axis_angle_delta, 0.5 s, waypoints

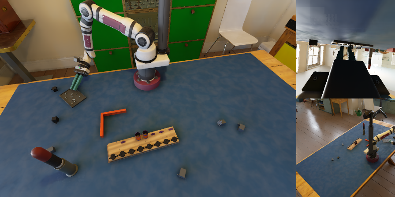R -9 -453 26, 77 -47 -42, 52 85 0, 12. Camera 654 -95 614, -63 9 -77, 18 98 -3

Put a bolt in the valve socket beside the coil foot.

position: 2.0 -1.0 -1.0
